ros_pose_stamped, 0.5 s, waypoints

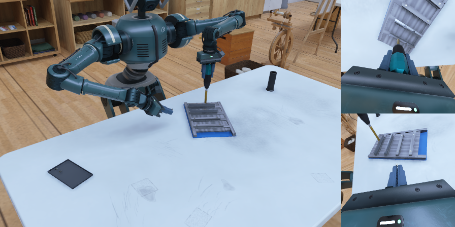R 383 -92 859, 15 84 -53, 97 -21 -7, 2. L 336 180 953, 1 0 -100, -31 -95 0, 33. Base. Camera 1356 -873 1575, -67 54 -50, 62 79 3
right_pose: {position: {x: 0.3826, y: -0.0923, z: 0.8590}, orientation: {x: -0.691, y: -0.535, z: -0.359, w: 0.327}}
right_gripper: {position: 0.0018}
left_pose: {position: {x: 0.3356, y: 0.1803, z: 0.9529}, orientation: {x: -0.988, y: 0.155, z: -0.006, w: 0.000}}
left_gripper: {position: 0.0335}
base: {forward: 0.0000, left: 0.0000, turn_left: 0.000}

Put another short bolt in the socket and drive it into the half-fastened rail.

right_pose: {position: {x: 0.3833, y: -0.0769, z: 0.8596}, orientation: {x: -0.662, y: -0.560, z: -0.384, w: 0.316}}
right_gripper: {position: 0.0000}
left_pose: {position: {x: 0.3352, y: 0.1807, z: 0.9524}, orientation: {x: -0.988, y: 0.158, z: -0.005, w: 0.001}}
left_gripper: {position: 0.0003}
base: {forward: 0.0003, left: -0.0003, turn_left: 0.000}
